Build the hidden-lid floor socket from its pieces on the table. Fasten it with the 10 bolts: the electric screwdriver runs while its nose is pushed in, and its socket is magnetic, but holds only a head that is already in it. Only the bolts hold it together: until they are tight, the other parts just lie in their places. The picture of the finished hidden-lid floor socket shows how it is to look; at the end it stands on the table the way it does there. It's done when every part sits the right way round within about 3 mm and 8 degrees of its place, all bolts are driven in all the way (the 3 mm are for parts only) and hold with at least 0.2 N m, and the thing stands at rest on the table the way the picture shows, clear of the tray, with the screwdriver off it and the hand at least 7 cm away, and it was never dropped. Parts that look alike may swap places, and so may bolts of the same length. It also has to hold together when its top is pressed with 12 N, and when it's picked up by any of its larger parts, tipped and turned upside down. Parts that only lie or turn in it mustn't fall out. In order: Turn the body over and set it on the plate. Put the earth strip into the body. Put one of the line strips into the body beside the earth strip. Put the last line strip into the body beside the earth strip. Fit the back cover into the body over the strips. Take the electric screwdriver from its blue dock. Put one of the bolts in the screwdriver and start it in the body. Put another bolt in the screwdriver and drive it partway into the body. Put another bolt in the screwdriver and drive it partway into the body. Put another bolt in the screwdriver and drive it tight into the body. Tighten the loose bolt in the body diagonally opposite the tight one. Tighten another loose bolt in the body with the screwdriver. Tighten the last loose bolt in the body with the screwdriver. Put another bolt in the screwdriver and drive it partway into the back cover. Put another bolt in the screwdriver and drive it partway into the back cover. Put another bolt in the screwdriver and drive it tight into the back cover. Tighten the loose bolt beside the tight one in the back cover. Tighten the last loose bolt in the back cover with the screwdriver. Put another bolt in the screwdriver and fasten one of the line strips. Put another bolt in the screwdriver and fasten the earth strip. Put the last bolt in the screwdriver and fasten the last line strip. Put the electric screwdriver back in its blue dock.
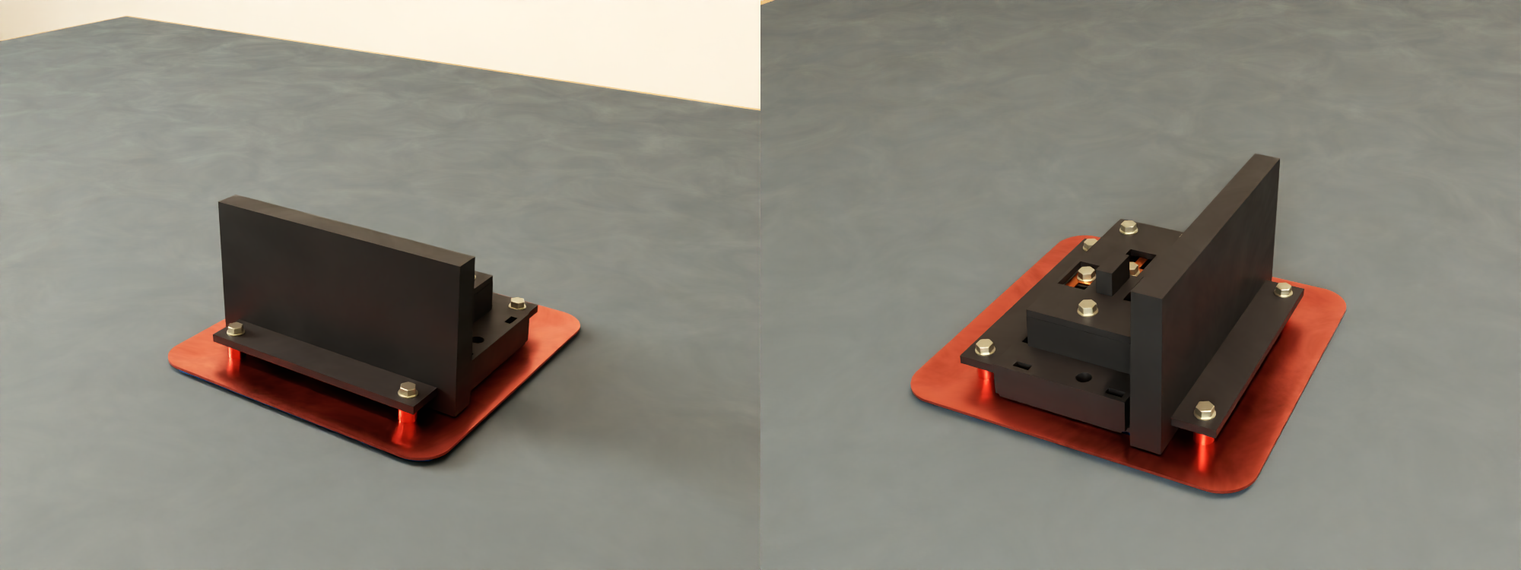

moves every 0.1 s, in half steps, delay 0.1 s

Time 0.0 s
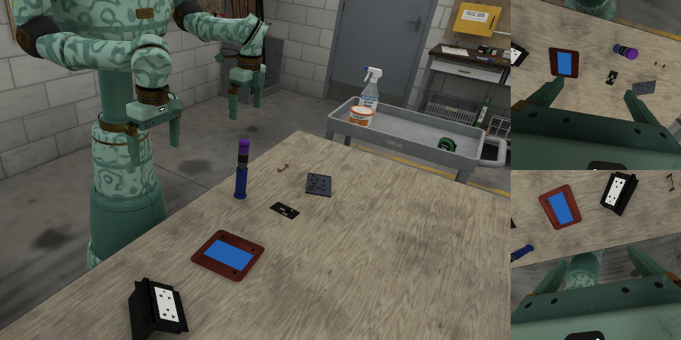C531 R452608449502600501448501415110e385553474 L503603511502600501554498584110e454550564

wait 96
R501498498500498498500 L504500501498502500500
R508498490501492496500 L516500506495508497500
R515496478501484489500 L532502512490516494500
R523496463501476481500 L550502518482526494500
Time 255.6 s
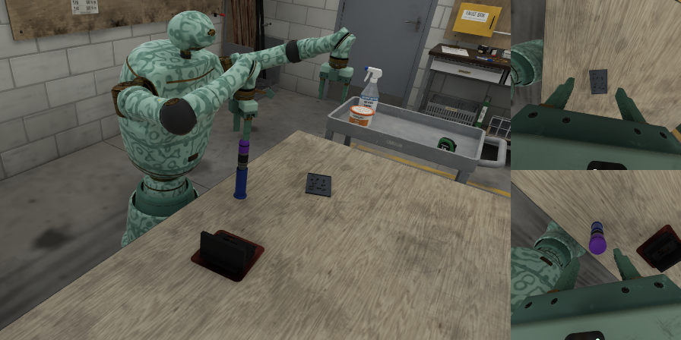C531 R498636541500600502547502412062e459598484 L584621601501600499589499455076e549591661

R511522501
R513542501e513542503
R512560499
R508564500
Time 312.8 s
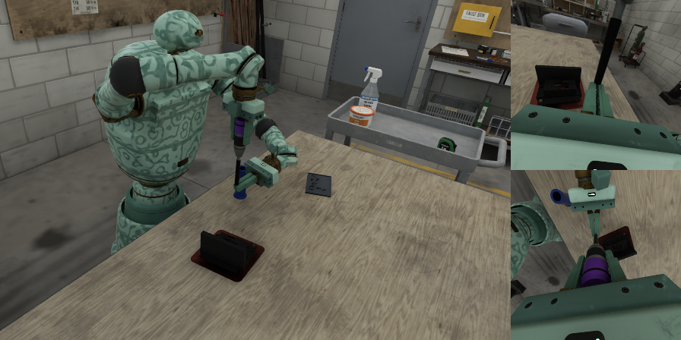C531 R498621499498600501579502438035e434571471 L497661500428522435433500574003e524658606

hold
hold
hold
hold
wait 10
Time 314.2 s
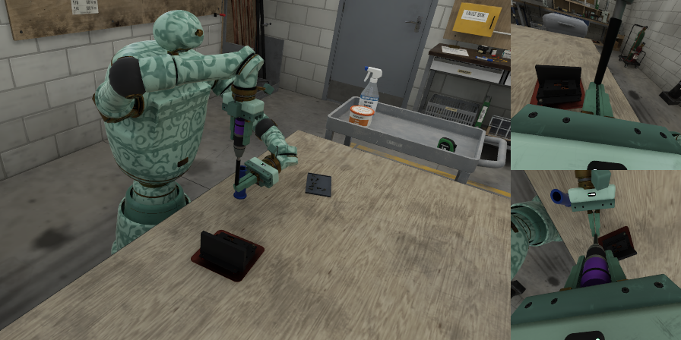C531 R497622499499600501579502439035e434571470 L497661500428522434433500574003e524658606

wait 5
L498500500500500500515
L498500500500500500514
hold
hold
L500498502
R498494500 L503496505
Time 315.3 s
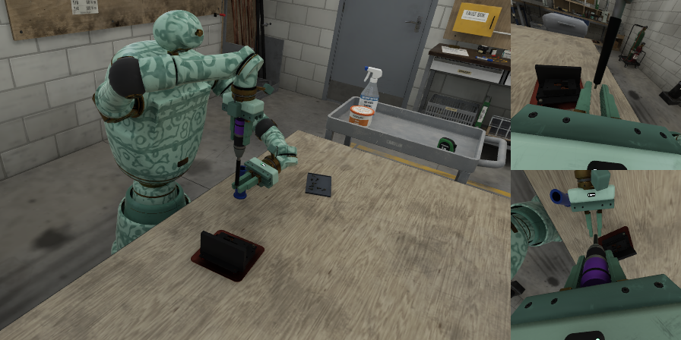C531 R498622499499600501579501439035e434571470 L497661500428522435433500574017e524658606

R500492500 L509494512
R498490500 L522496523501502496500
R498488500500502500500 L538500536504502491500
R495490497500506500500 L552506549508502482500
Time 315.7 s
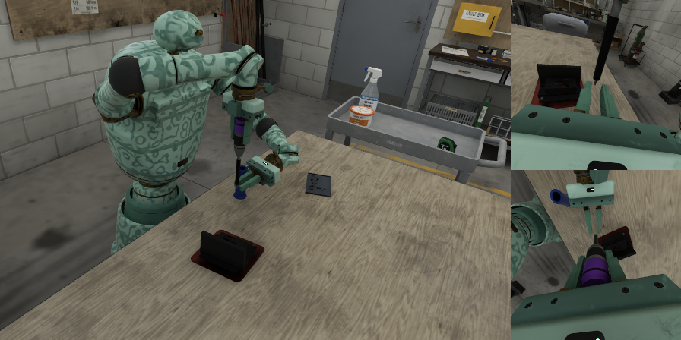C531 R498621499499600501579501439035e434570471 L500660503428523435433500574017e526657608

R494496493500510500500 L563516558511504472493
R493506487500518500500 L570526564516506465500
R491514482500524500500 L575532567519508460500
R488526476500530500500 L581534572520508458500
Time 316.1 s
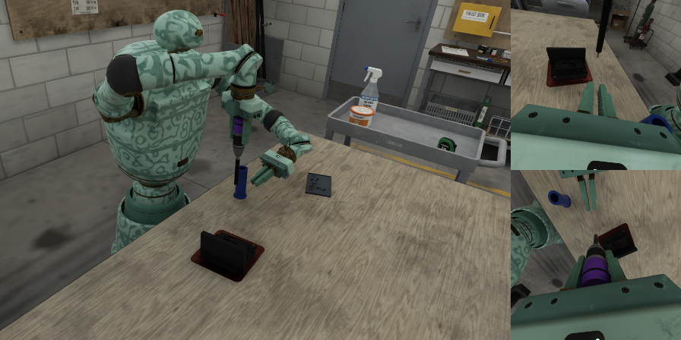C531 R497620498499600501575501434035e432570470 L511663513431538438435506576010e533651617

R484536471500534500500 L581536574520510458500
R484542469500536500500 L579536573522512457500e519466526
R485544467500538500500 L579534573522512457500
R485546467500540500500 L581534574522512459500
